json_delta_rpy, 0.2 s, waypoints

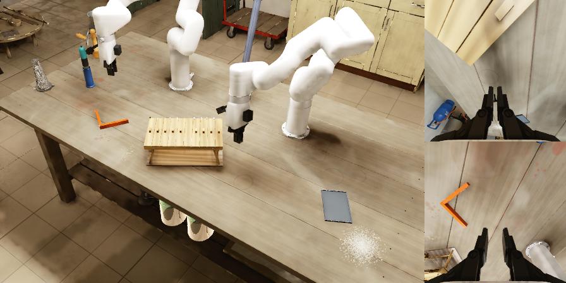R 371 -480 200, 0 0 -100, -92 -39 0, 24. L 409 229 159, 16 13 -98, -97 18 -14, 6. Camera 1419 793 1126, -63 -42 -65, -56 83 0

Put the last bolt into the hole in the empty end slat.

{"right": {"position": {"x": 0.0, "y": 0.1, "z": 0.1}}, "left": {"position": {"x": -27.4, "y": -46.0, "z": 2.6}, "rotation": {"roll": 5.0, "pitch": -1.6, "yaw": -11.5}, "grip": 0.00}}
